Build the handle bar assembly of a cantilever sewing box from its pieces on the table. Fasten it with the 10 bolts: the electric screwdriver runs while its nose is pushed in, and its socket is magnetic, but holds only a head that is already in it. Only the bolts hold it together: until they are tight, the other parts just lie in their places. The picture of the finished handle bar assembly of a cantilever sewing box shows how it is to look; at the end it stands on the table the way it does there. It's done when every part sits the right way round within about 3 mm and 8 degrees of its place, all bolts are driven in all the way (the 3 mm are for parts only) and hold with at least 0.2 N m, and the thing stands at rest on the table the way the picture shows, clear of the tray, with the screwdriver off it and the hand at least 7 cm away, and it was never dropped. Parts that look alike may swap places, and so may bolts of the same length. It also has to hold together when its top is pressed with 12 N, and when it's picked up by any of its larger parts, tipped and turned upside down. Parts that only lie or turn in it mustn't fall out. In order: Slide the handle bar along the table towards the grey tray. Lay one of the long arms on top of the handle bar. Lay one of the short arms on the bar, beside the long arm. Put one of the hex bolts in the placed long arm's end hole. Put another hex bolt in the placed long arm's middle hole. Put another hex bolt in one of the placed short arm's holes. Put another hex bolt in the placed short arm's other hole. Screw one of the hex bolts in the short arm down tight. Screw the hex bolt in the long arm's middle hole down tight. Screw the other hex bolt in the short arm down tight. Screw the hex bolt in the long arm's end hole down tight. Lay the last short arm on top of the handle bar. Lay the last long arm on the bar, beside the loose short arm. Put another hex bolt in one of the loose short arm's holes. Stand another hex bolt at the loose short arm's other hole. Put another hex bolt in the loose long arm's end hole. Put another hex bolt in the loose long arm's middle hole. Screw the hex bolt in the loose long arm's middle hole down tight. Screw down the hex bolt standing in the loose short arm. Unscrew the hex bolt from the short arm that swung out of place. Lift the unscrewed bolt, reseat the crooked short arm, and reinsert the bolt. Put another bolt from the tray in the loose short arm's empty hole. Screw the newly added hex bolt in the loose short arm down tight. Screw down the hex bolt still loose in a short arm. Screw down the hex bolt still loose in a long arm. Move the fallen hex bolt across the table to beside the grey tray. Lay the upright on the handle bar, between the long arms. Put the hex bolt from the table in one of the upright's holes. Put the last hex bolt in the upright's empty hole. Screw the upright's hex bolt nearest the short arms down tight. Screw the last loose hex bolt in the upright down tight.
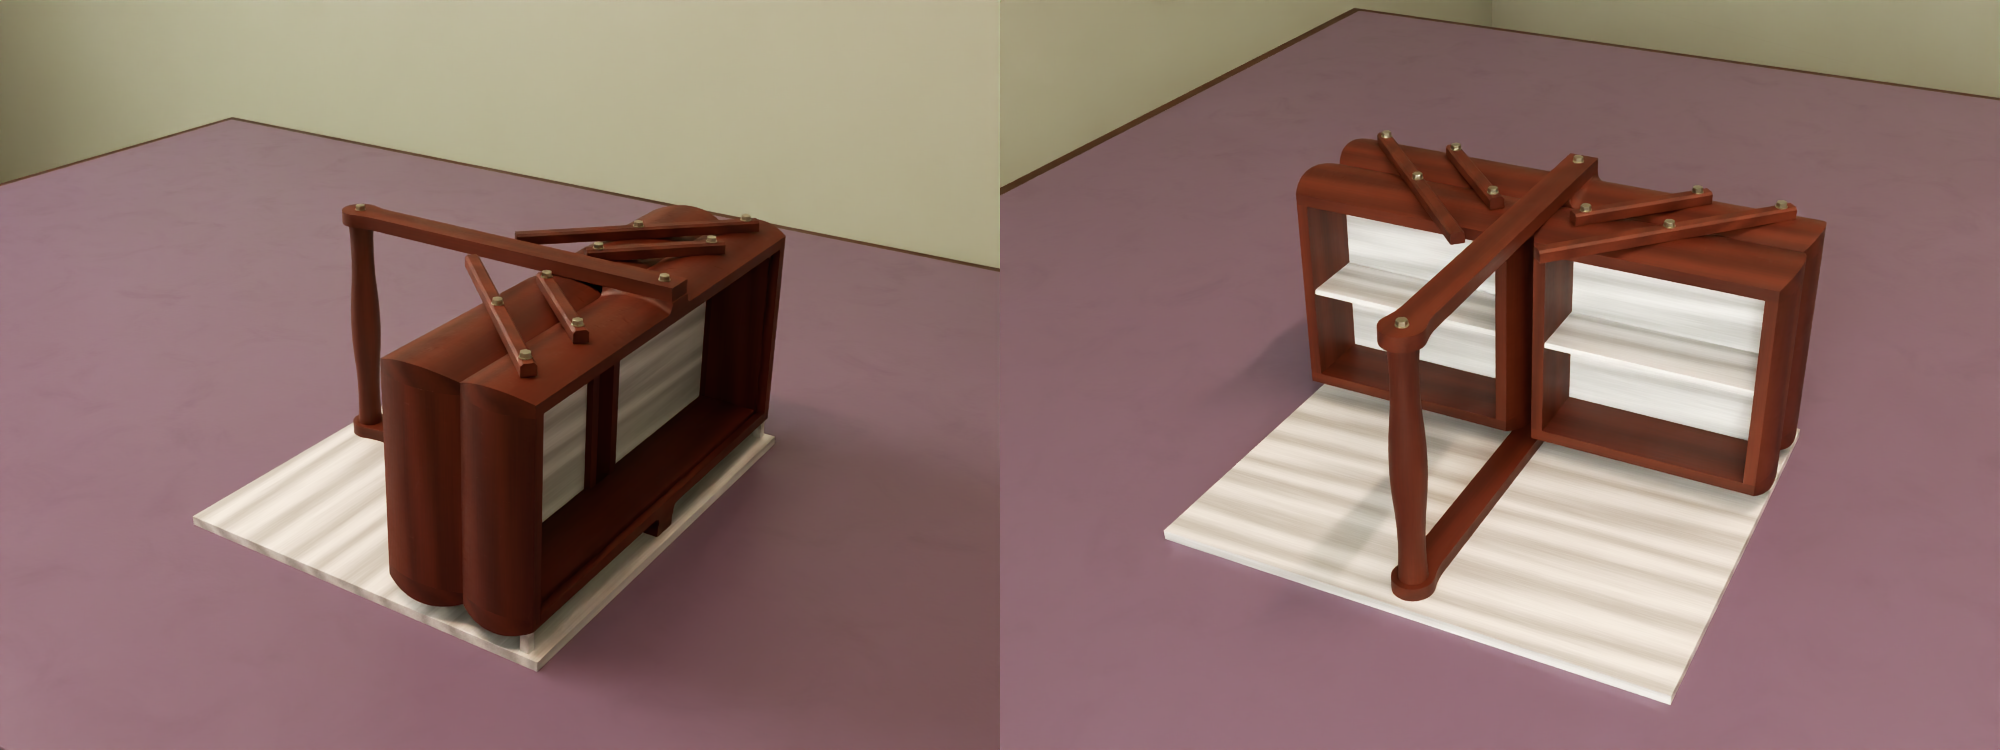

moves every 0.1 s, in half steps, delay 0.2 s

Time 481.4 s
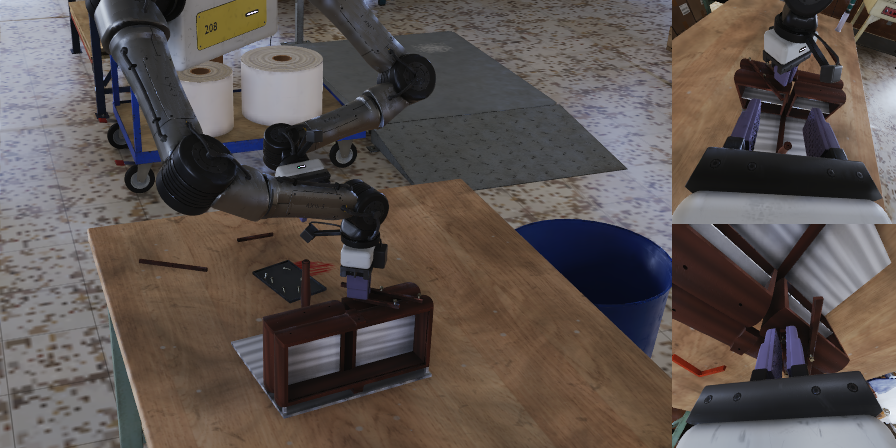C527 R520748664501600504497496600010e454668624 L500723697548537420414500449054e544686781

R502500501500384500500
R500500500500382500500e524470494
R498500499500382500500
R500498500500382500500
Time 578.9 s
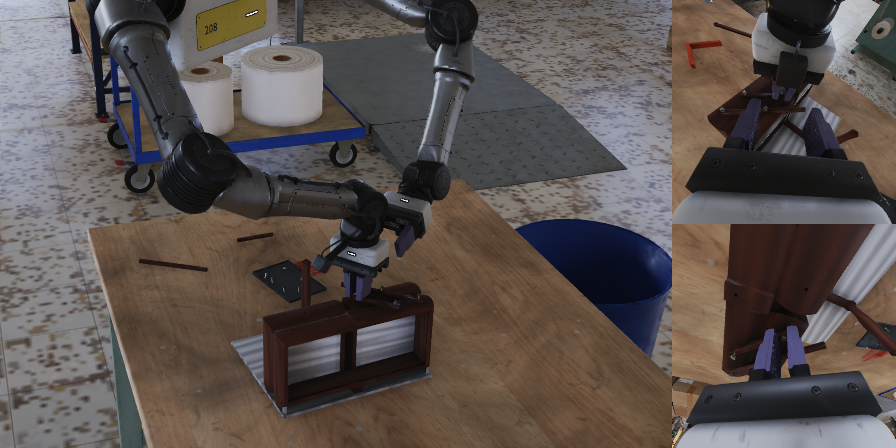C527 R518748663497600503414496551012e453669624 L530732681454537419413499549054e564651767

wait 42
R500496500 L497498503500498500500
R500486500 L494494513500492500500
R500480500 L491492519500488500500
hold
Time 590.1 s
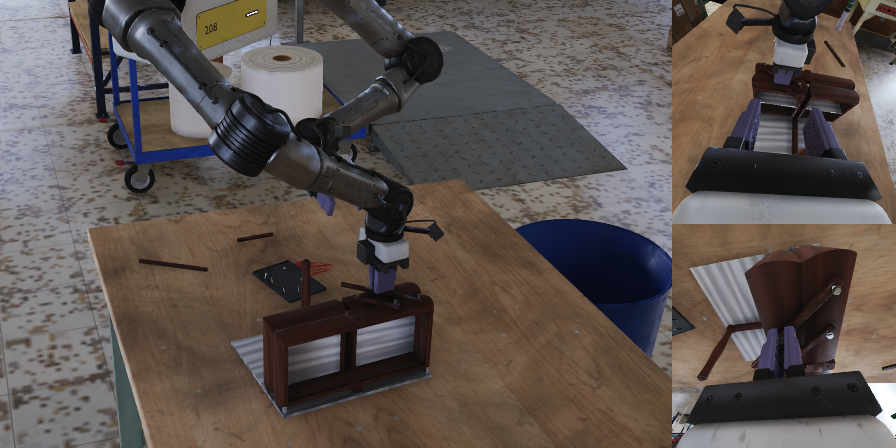C527 R530748665501600496547496412006e473656630 L513723703543538418411499454054e549682797

R500500500501618498500
R500500500500618500500
R500500500500620500500
R498500499500620500500
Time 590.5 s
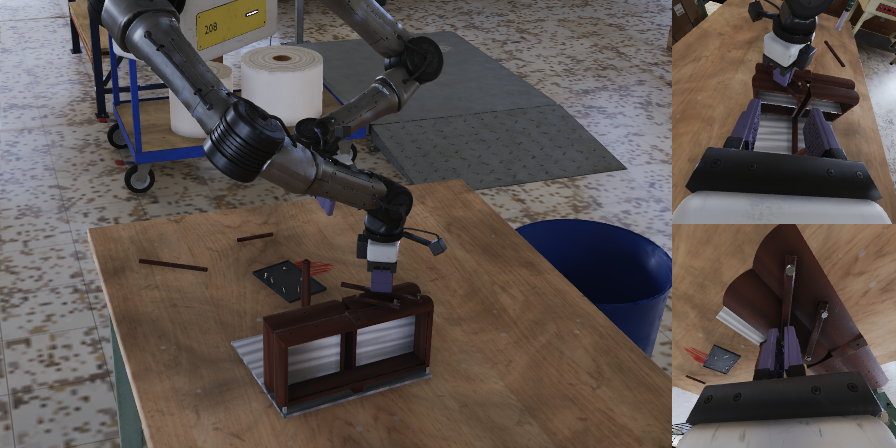C527 R529748666498600497460496408006e470660630 L513723703543538418411499454054e549681797

R498500499502618501500e486520501
R498500499502618501500
R498500499500620500500
R498500499499620502500
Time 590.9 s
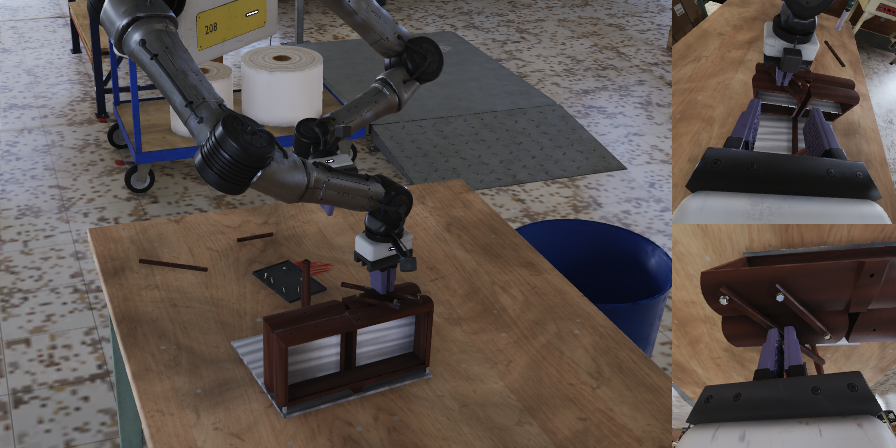C527 R528748668496600501404497474006e466665630 L513723703543538418411499454054e549682797

R498500499499618502500e486522507
R498500499500618500500
R497500497500620500500
R496500499500620500500
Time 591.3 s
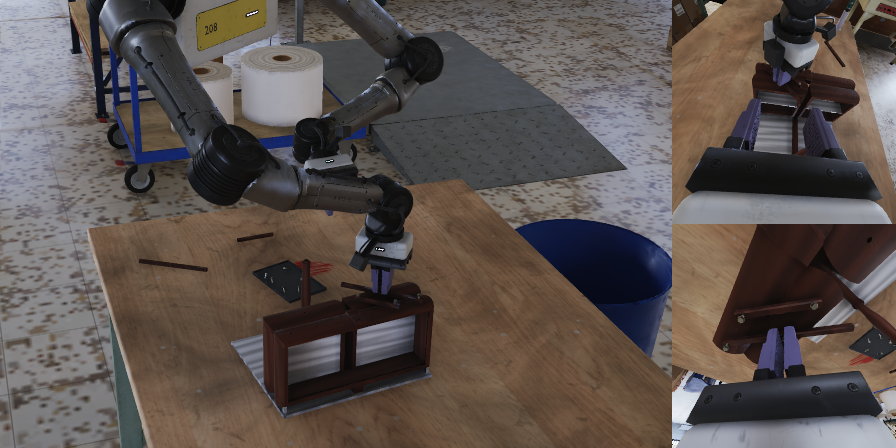C527 R529748669498600503413496549006e463671632 L513723703543538418411499454054e549682797

R496500499500618503500e485524511
R497500500500618503500
R498500499500618500500
R497500500500620500500
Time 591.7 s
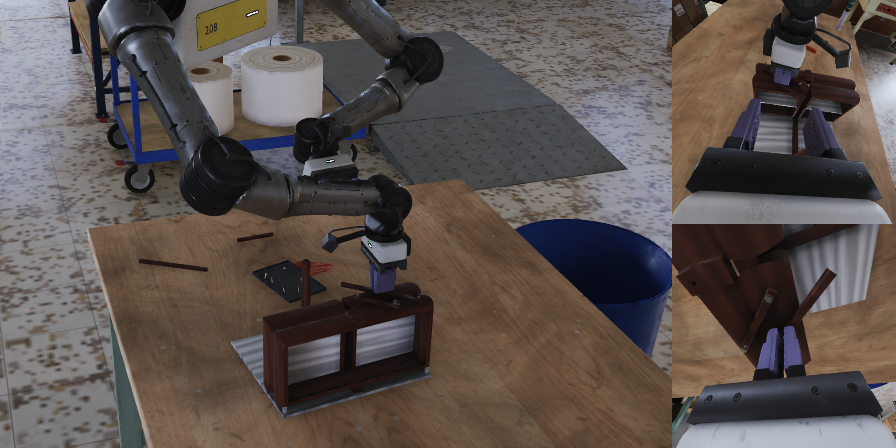C527 R531748669501600505484496599006e459677634 L513723703543538418411499454054e549682797

R497500500500620500500e484526518
R497500500499618502500
R497500500500618500500
R497500500500620500500
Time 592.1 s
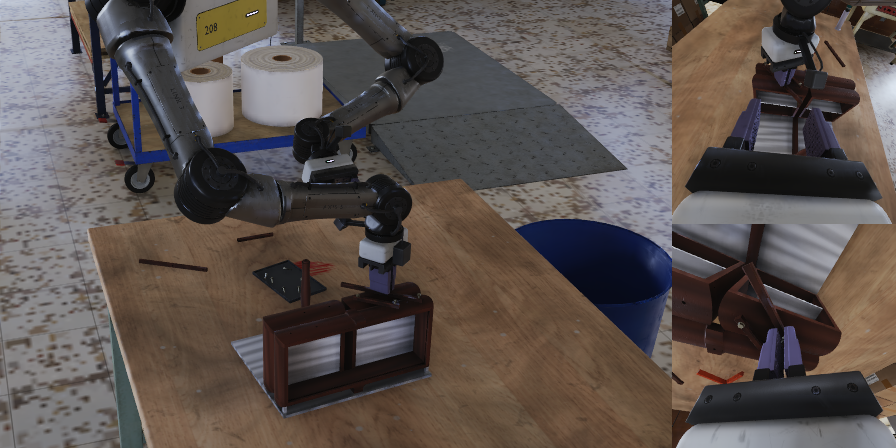C527 R532748668504600502575496566006e455683639 L513723703543538418411499454054e549681797

R500500500500620500500e486530528
R500500500502618501500
R500500500500618500500
R500500500500618500500e487528536
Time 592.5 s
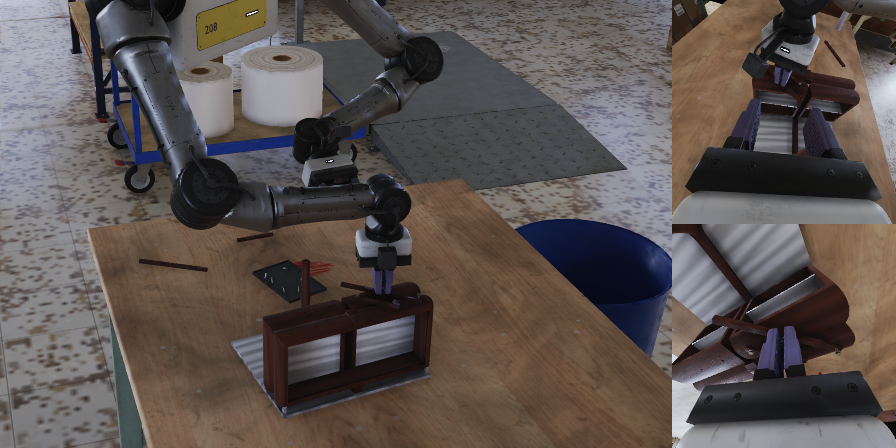C527 R531748666504600499598496482006e452690645 L513723703543538418411499454054e549682797

R500500500500618500500
R500500500500566500514
R500500500500472500504
R500500500500404500500e512474462
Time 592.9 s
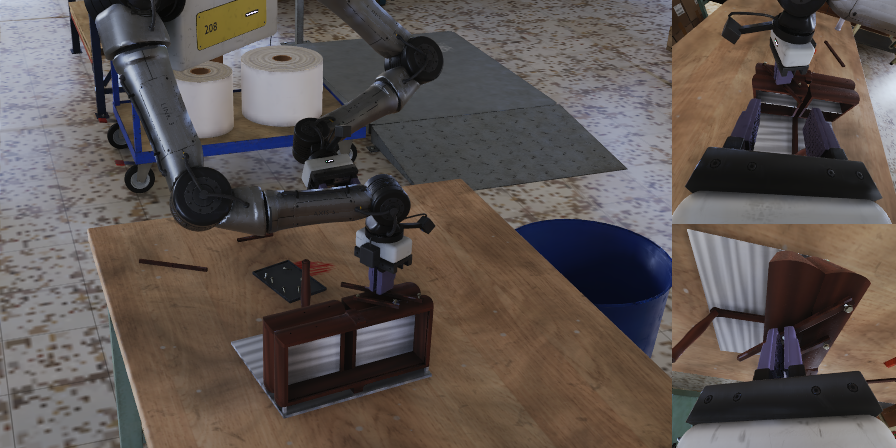C527 R530748665502600497561496421006e450695652 L513723703543538418411499454054e549681797

R501500498498382499500
R501498498500380500500
R500500500500382500500
R500500500500382500500e516466466
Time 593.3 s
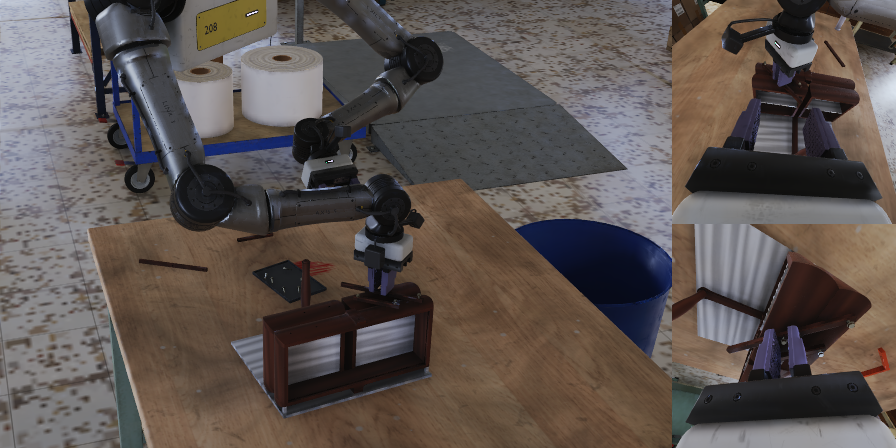C527 R531748666504600498597495476010e452690645 L513723703543538418411499454054e549682797

R499500502502382501500
R500498500502382501500
R500500500500382500500
R500500500500382500500e517466478
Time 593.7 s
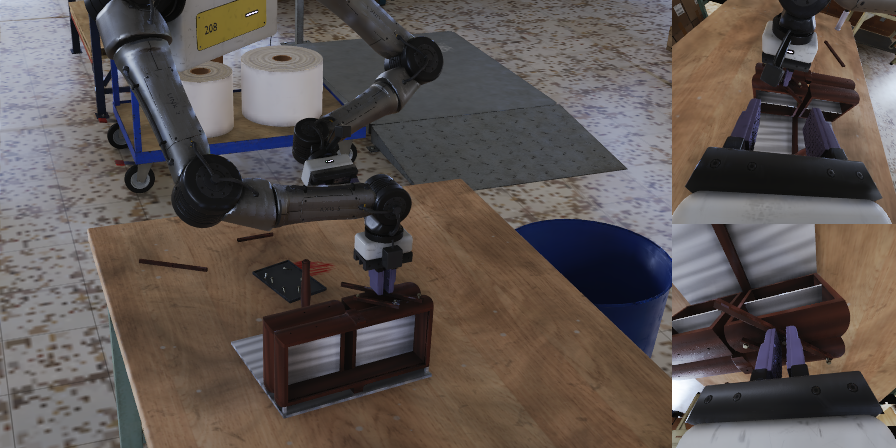C527 R532748668504600502580496560010e456683638 L513723703543538418411499454054e549682797

R500500500500382500500
R501498498500382500500
R499500502500382500500
R500500500500382500500
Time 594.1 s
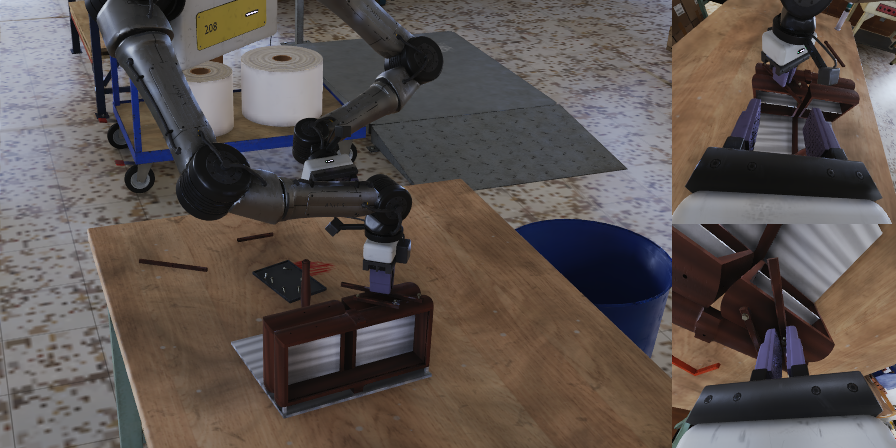C527 R531748669502600504504496600010e459676634 L513723703543538418411499454054e549681797

R500500500500382500500e520468486
R500498500500382500500
R500498500500382500500
R500500500499382502500
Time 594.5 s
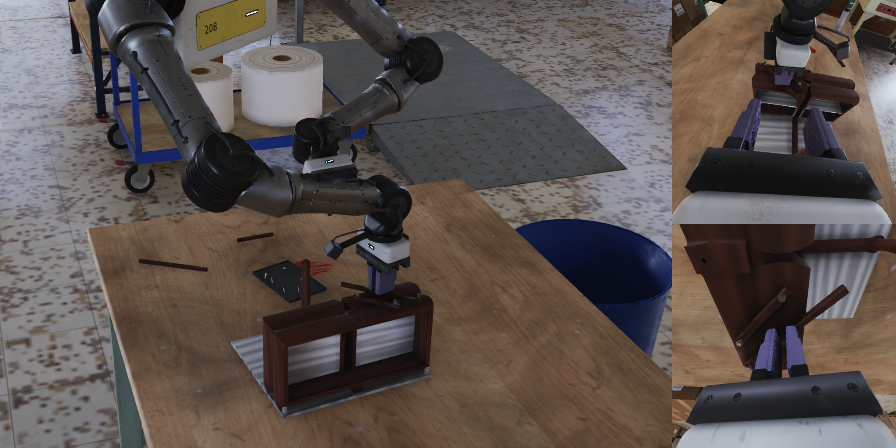C527 R529748669498600503424497565010e463670631 L513723703543538418411499454054e549682797

R500500500499382502500
R500498500502382501500
R500498500500382500500e518470495
R500500500500382500500
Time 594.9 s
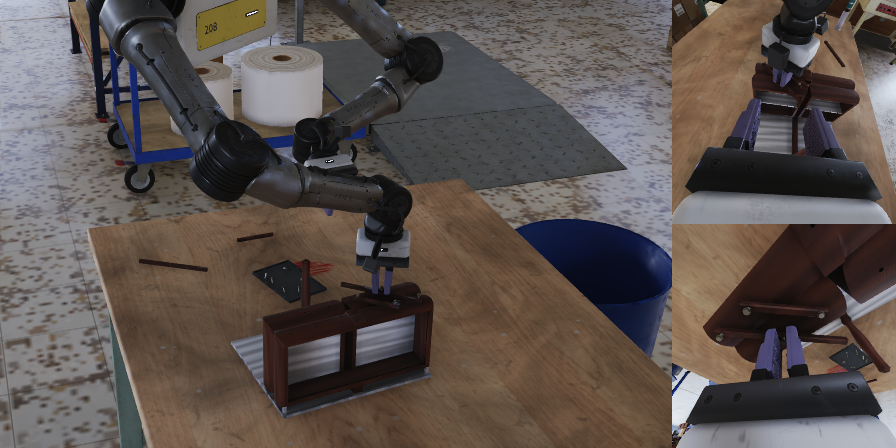C527 R528748668496600500402496483010e466665630 L513723703543538418411499454054e549681797

R502500501500382500500
R501500498500382500500
R500500500500382500500
R501500498500382500490e518476500
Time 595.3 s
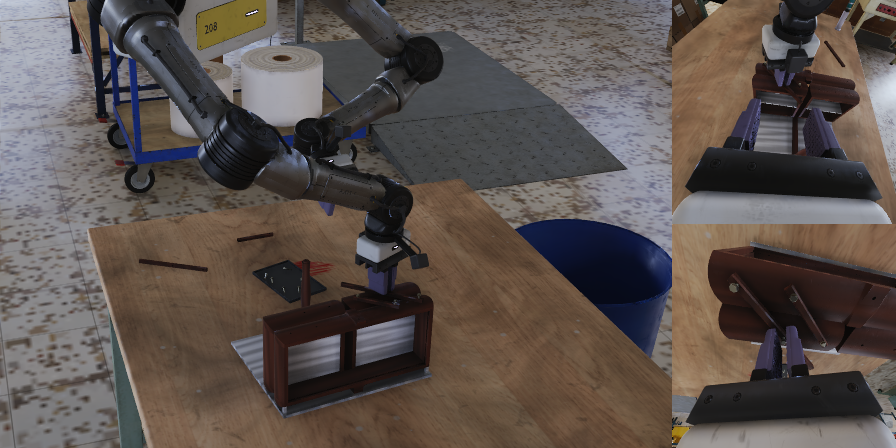C527 R528748667498600497451496413010e470660630 L513723703543538418411499454054e549681797

R500500500502382501500
R501500498500408500500
R500500500500456500500
hold
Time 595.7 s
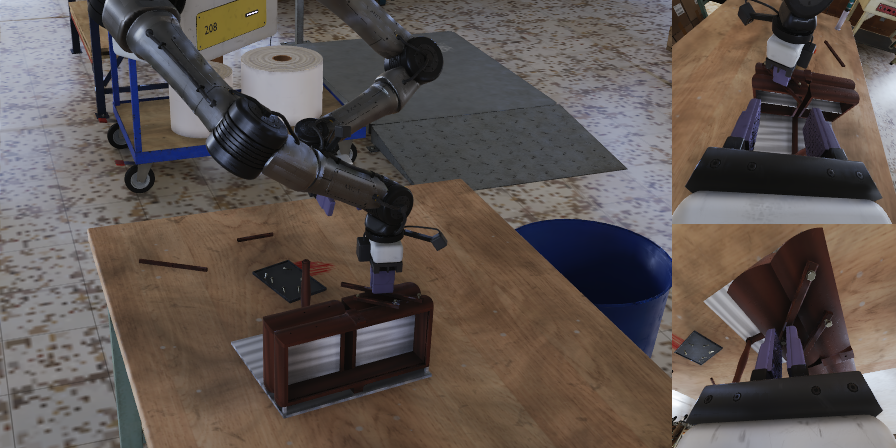C527 R530748665501600496535496406010e473655630 L513723703543538418411499454054e549682797

hold
R500500500500500500500
hold
hold
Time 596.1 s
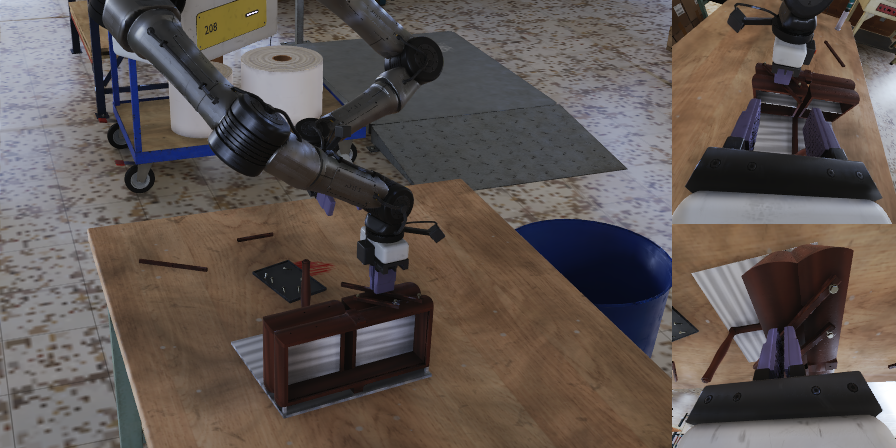C527 R530748665501600496545496411006e473655630 L513723703543538418411499454054e549682797

hold
hold
hold
hold
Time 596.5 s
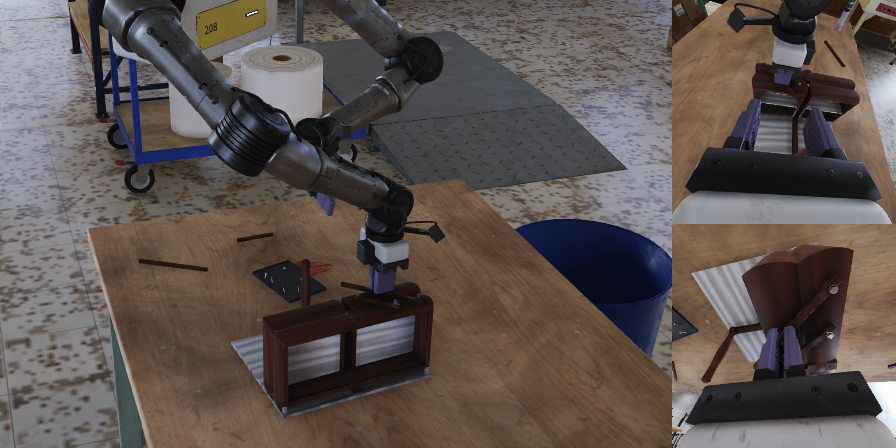C527 R530748665501600496545496411006e473655630 L513723703543538418411499454054e549682797

R500500500500502500500
R500500500500536500500
R499500502500584500500
R499500502500610500500e489516498
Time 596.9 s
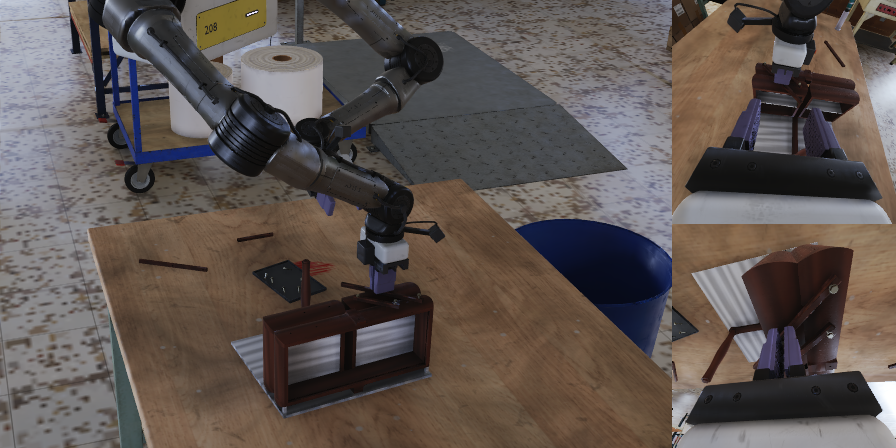C527 R530748665501600496542496409006e473656630 L513723703543538418411499454054e549682797

R499500502500616500500
R499500502500618500500
R499500502500620500500
R499500502500620500500e485520502
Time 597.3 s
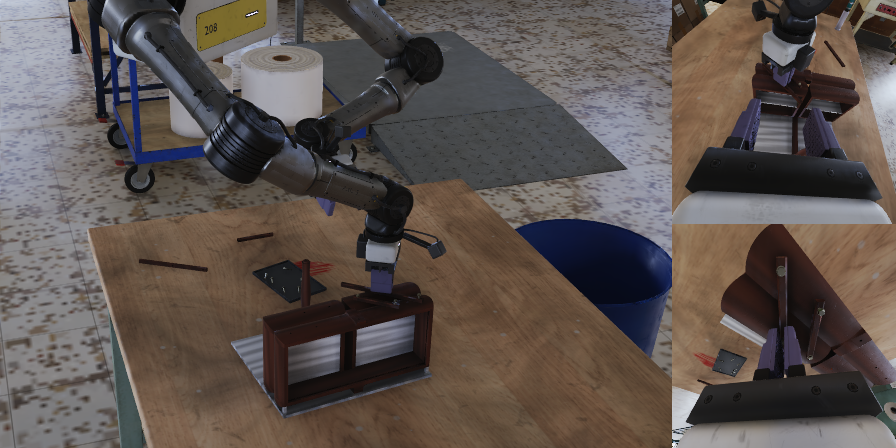C527 R529748666498600497463496407006e470660630 L513723703543538418411499454054e549682797

R500500500500620500500
R500500500502618501500
R500500500500618500500
R500500500500620500500e486522504
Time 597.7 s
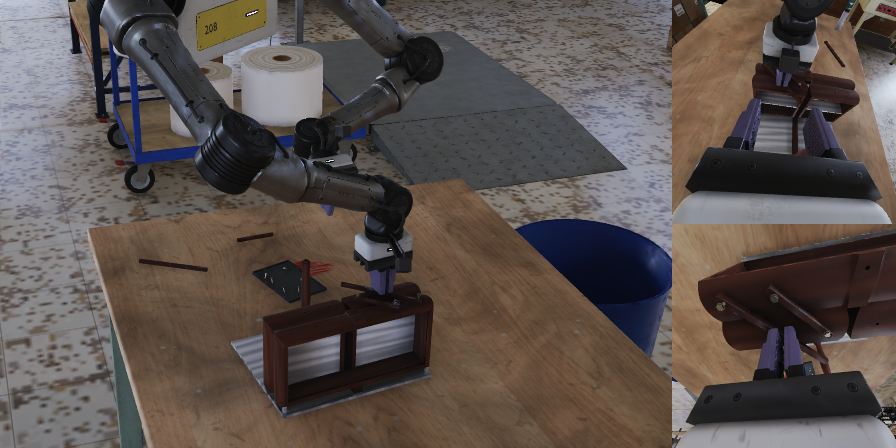C527 R528748668496600500402496482006e466665630 L513723703543538418411499454054e549681797

R500498500500620500500
R500498500500618500500
R499498502500618500500
R499500502500620500500e484524510
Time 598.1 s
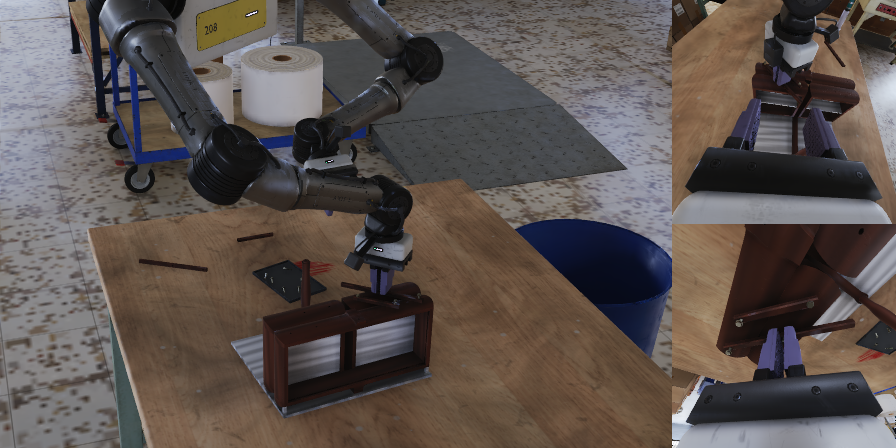C527 R529748669498600503418496557006e462671632 L513723703543538418411499454054e549682797

R500500500500620500500
R500498500502618501500
R500498500500618500500
R500498500500620500500
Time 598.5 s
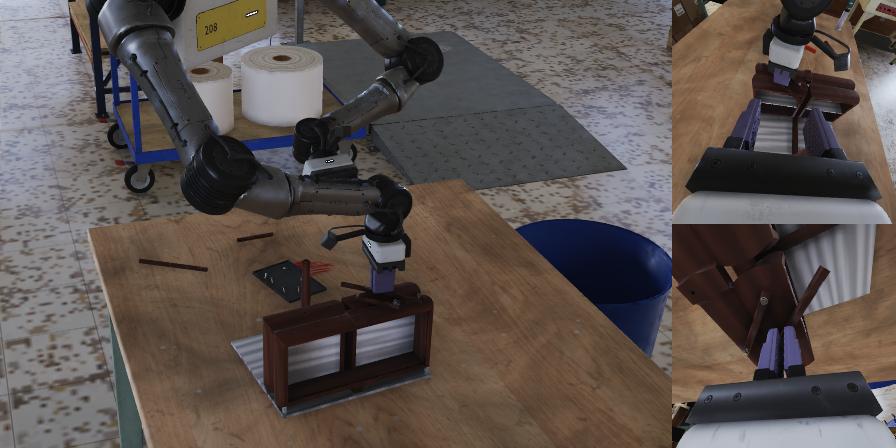C527 R531748669501600504493496600006e459677635 L513723703543538418411499454054e549682797

R500498500500618500500e483526517
R497498500500618500500
R497498500500620500500
R497498500500620500500
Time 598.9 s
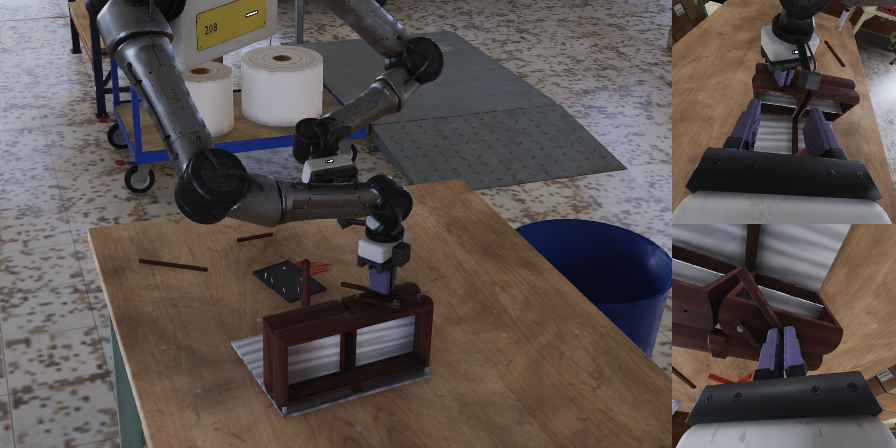C527 R532748668504600502573496568006e455684639 L513723703543538418411499454054e549682797

R500498500500618500500e486526528
R500498500500618500500
R500498500500618500500
R498498499500620500500e488530535
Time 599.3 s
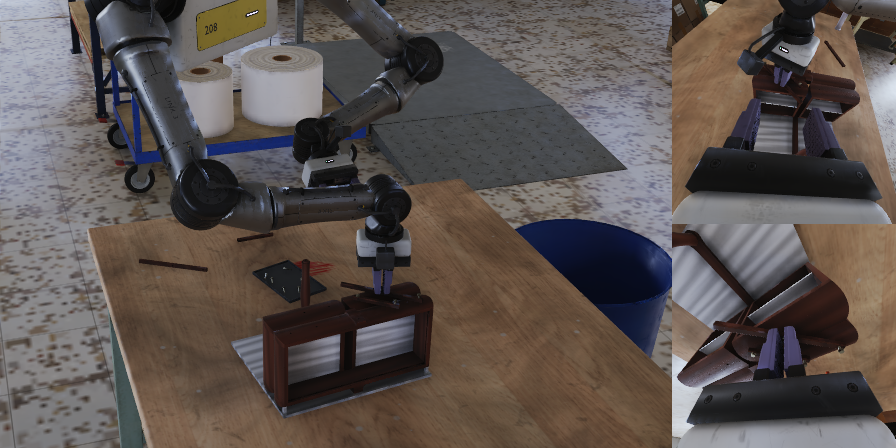C527 R532748666504600499599496485006e452690646 L513723703543538418411499454054e549681797

R498498499500616500514
R500498497499548502504
R500498497499452502500
R498498499500396500500
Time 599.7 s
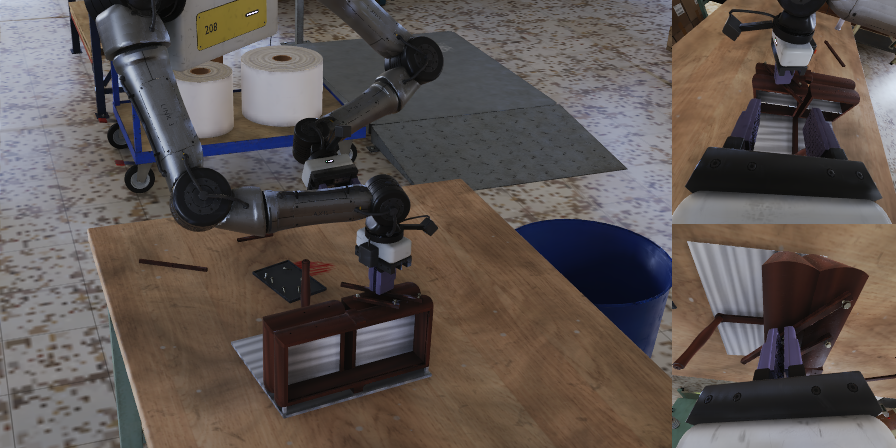C527 R530748666502600497556496417006e450695652 L513723703543538418411499454054e549682797

R500500500500380500500
R500500503500378500500
R500500500500380500500
R500500500500382500500e515468465
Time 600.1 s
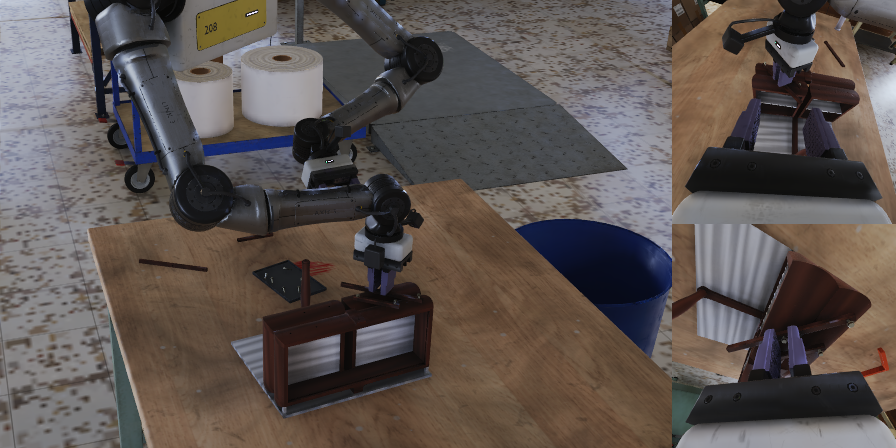C527 R531748666504600498597496477010e452690645 L513723703543538418411499454054e549682797

R500500500500382500500
R500500500502382501500
R500500500502380501500
R500500500500380500500e517466478
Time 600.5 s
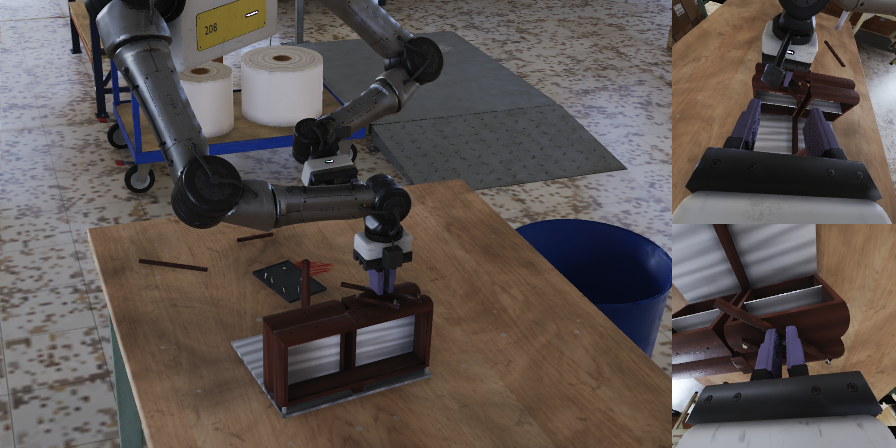C527 R532748668504600502571496570010e455683639 L513723703543538418411499454054e549682797

R500500500500380500500
R500500500500382500500
R500500500502382501500
R500500500502382501500e520468486
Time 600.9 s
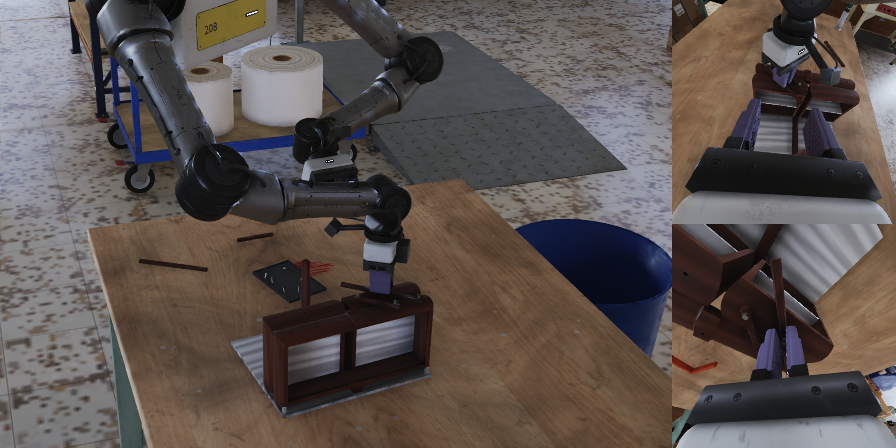C527 R531748669501600504500496600010e459677634 L513723703543538418411499454054e549681797

R501498498500382500500
R501498498500380500500
R499500502500380500500
R499500502500380500500
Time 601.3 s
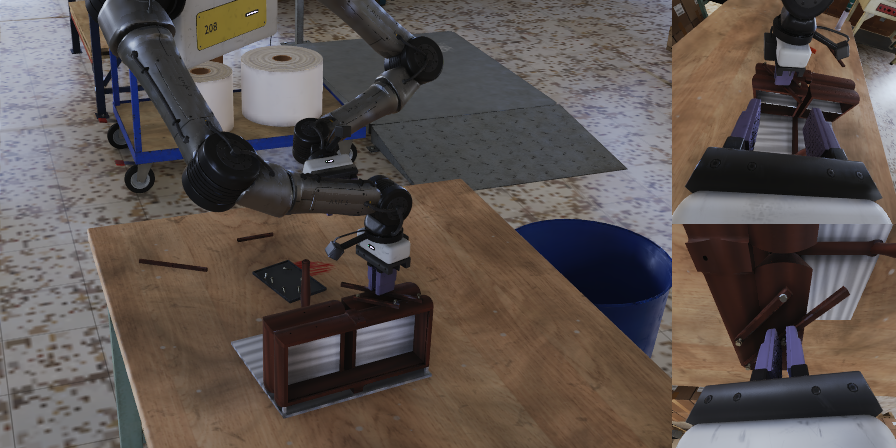C527 R529748669498600503423496563010e463670632 L513723703543538418411499454054e549681797

R500500500500380500500e521470492
R503498500500382500500
R503498500500382500500
R499500502500380500500
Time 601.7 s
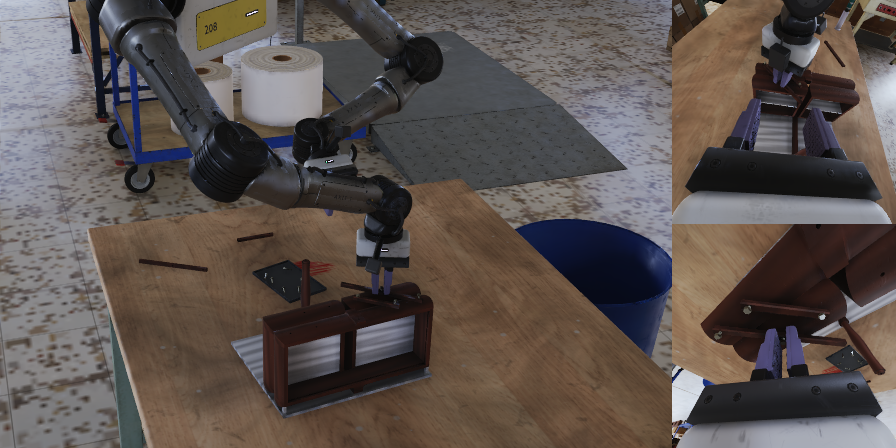C527 R528748668496600500402496478010e467665630 L513723703543538418411499454054e549682797

R499500502500380500500
R500500500500380500500e518474500
R500500500500382500490
R501500498500382500500
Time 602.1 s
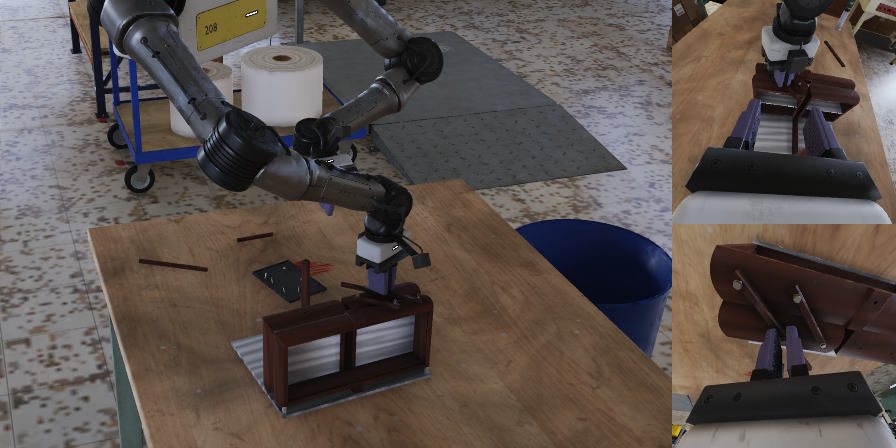C527 R528748667498600497456496410010e470660630 L513723703543538418411499454054e549681797

R500500500500382500500
R500500500500416500500
R500500500500464500500
hold
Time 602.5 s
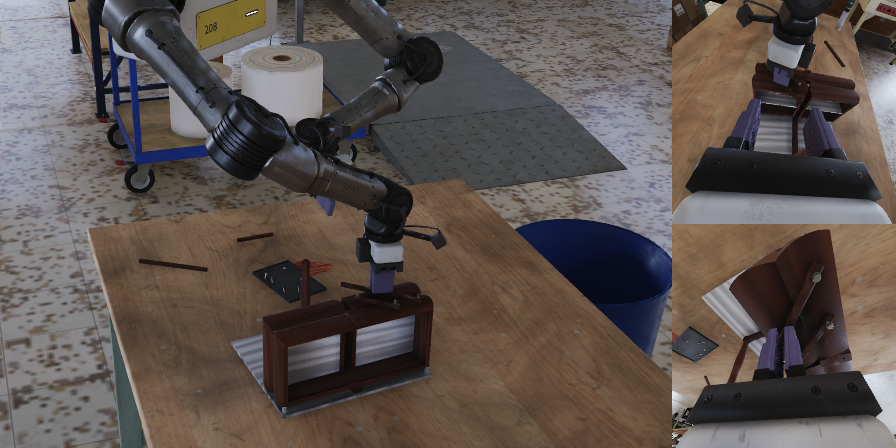C527 R530748665501600496539496408006e473656630 L513723703543538418411499454054e549681797

hold
hold
hold
hold
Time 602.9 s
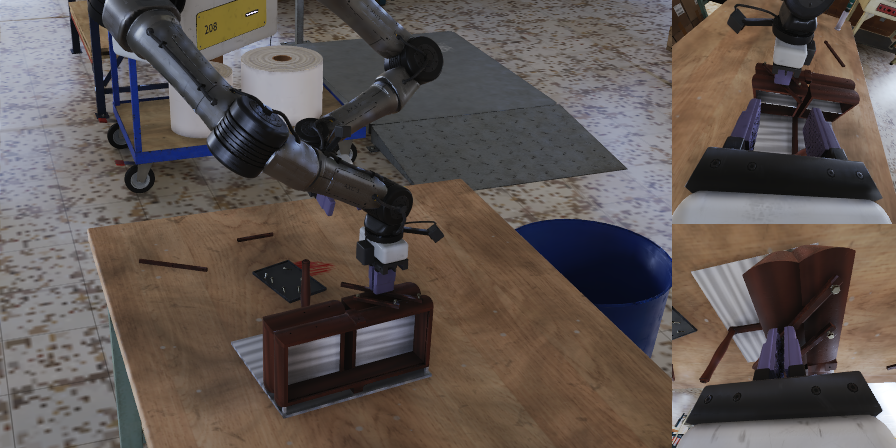C527 R530748665502600496546496411006e473656630 L513723703543538418411499454054e549681797

hold
hold
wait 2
R502500501500514500500
R502500501500558500500e497504500
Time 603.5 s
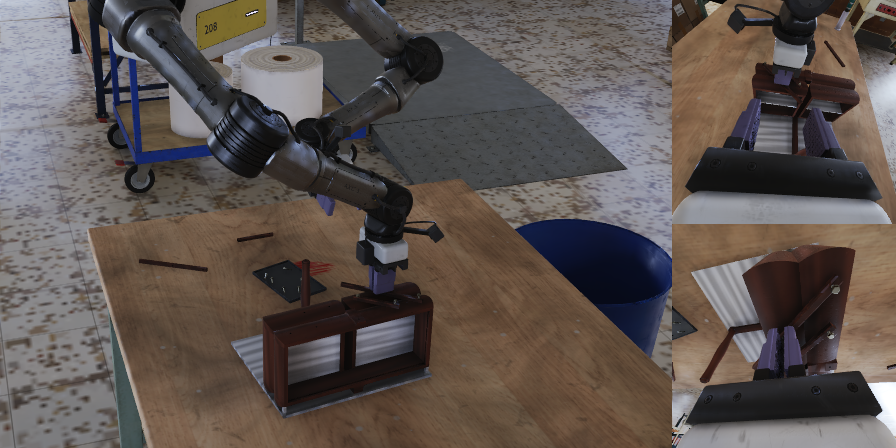C527 R530748665502600496546496411006e473656630 L513723703543538418411499454054e549681797

R500500500500600500500
R500500500500616500500
R500500500500618500500
R500500500500620500500e484520500
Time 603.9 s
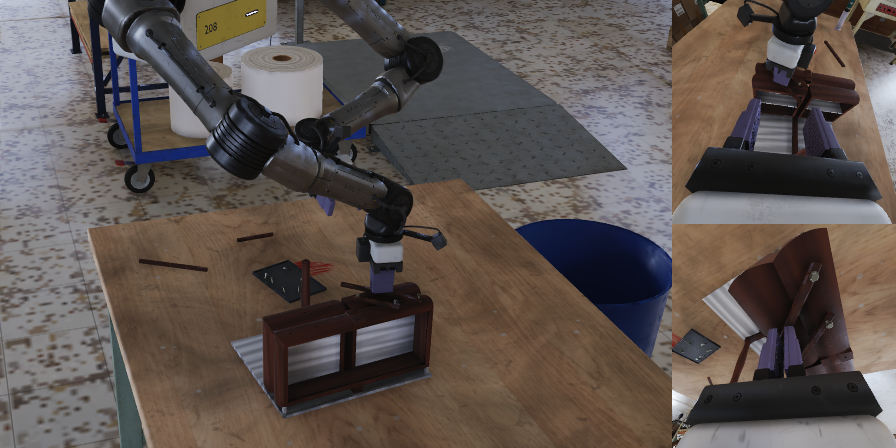C527 R529748666499600496485496401006e471659630 L513723703543538418411499454054e549681797

R501498498500620500500
R501498498500620500500
R501498498500618500500
R500498500500618500500e485520502
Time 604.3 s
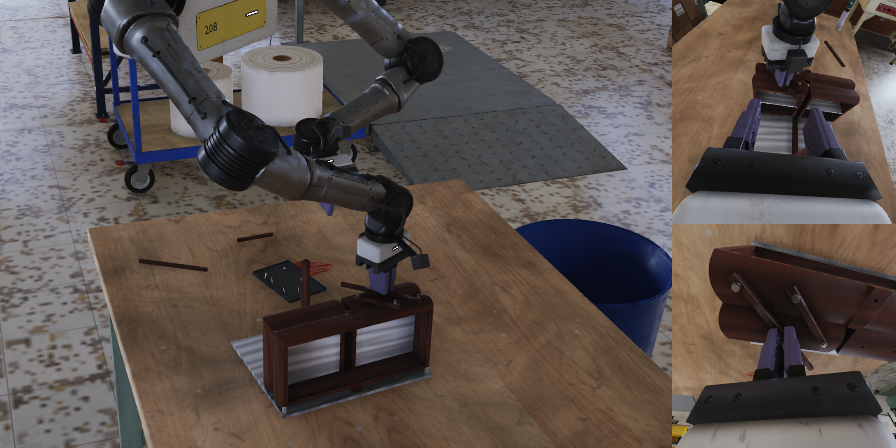C527 R528748667496600499420496441006e467664630 L513723703543538418411499454054e549682797

R500498500500618500500
R500498500500620500500
R500498500500620500500
R498498499500618500500e485522508
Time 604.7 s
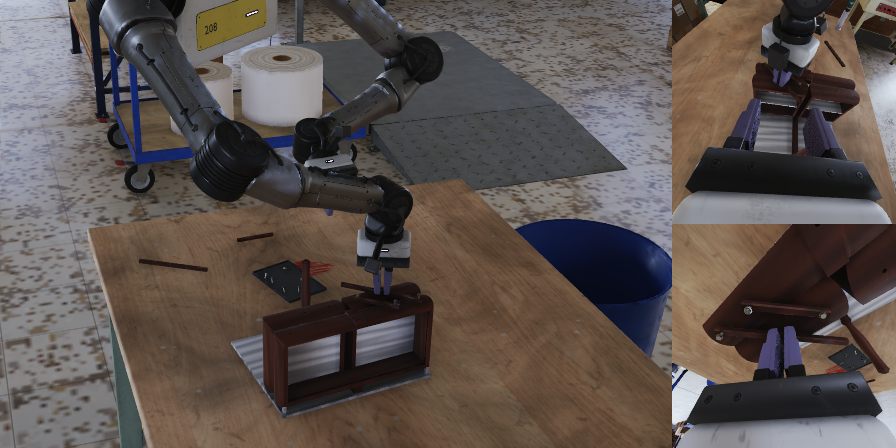C527 R529748669497600502407496536006e464669631 L513723703543538418411499454054e549682797

R498498499502618501500
R498498499502620501500
R498498499500620500500
R497500500500618500500e485526514
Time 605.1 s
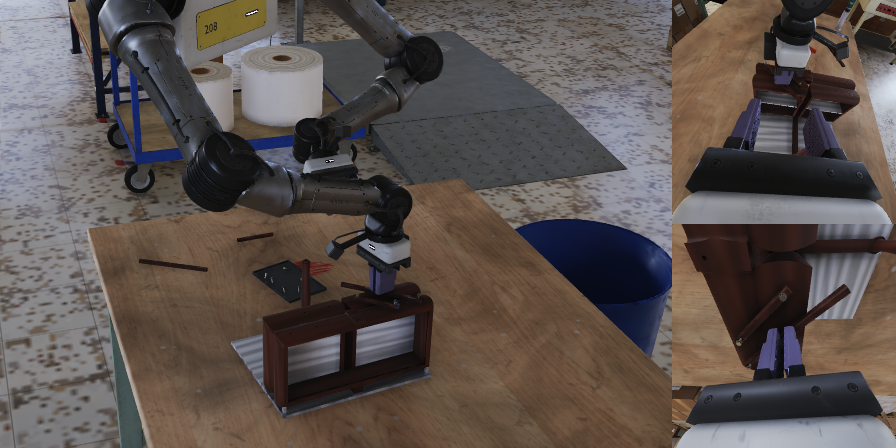C527 R531748669500600504459496591006e460675634 L513723703543538418411499454054e549681797

R499500502500618500500
R499498502502620501500
R499498502502620501500
R499498502500618500500e484528521
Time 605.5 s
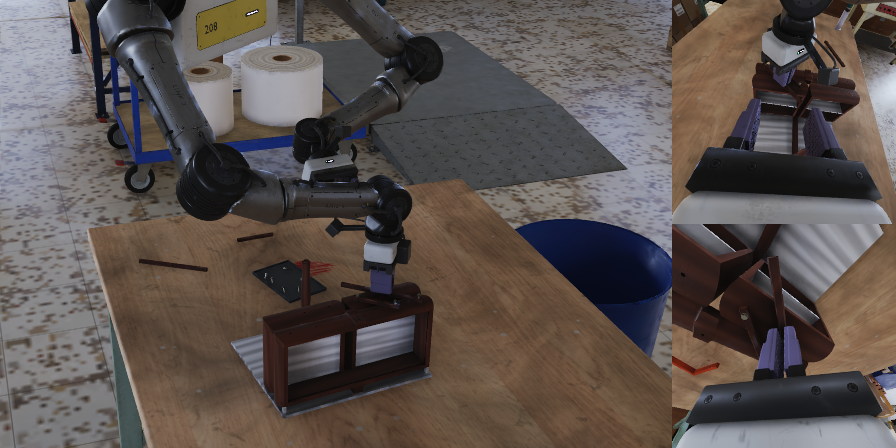C527 R532748668503600503546496589006e456681638 L513723703543538418411499454054e549681797

R500498500500618500500
R500498500500618500500
R500498500500620500500
R500498500498618499500e486528531
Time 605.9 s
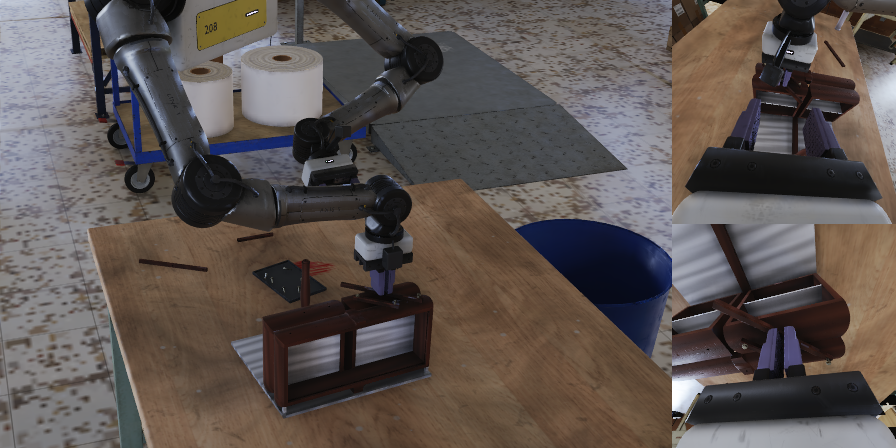C527 R532748666504600500600496509006e453688643 L513723703543538418411499454054e549681797

R500498500500618500500
R500498500500618500500
R500498500500590500514
R500498500500500500504
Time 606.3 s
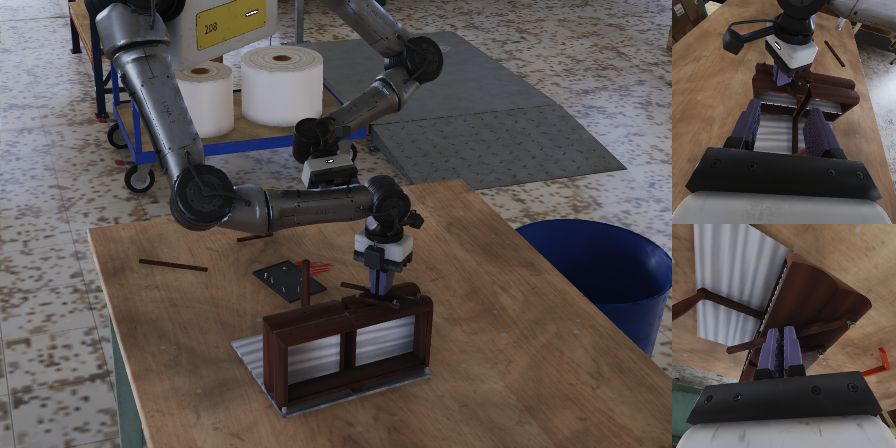C527 R531748665503600498577496436006e450695652 L513723703543538418411499454054e549681797

R500498500500420500500
R498498499500386500500
R498500499500380500500
R500500500500380500500e514468459
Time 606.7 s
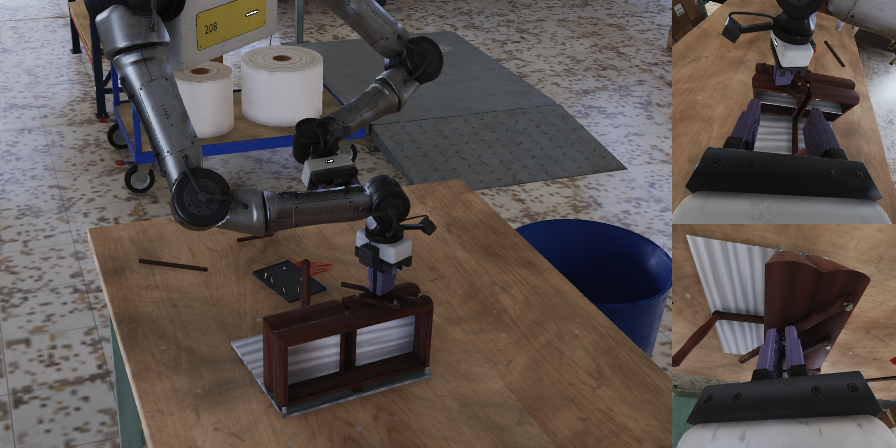C527 R531748666503600497584496446010e451693649 L513723703543538418411499454054e549681797

R500500500500380500500
R501500498500382500500
R502500501500382500500
R500500503500382500500e518466473
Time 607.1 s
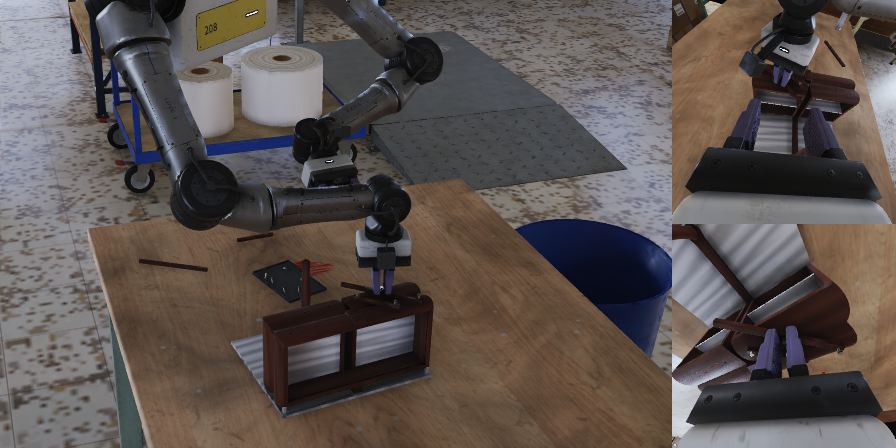C527 R532748667504600501590496543010e454686641 L513723703543538418411499454054e549682797

R500500500502382501500
R500500497502382501500
R500500500500382500500
R499498502500382500500
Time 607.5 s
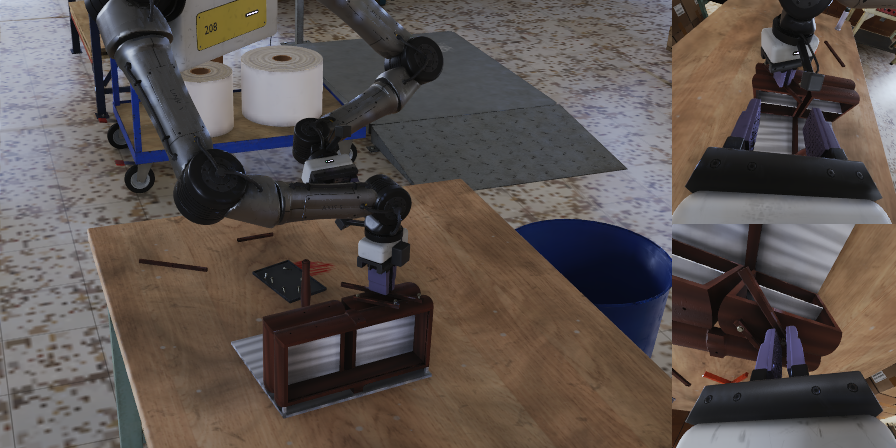C527 R531748669502600504523496597010e457680636 L513723703543538418411499454054e549682797

R500498500500380500500e520466483
R500500500500380500500
R501500498500382500500
R500500500500382500500
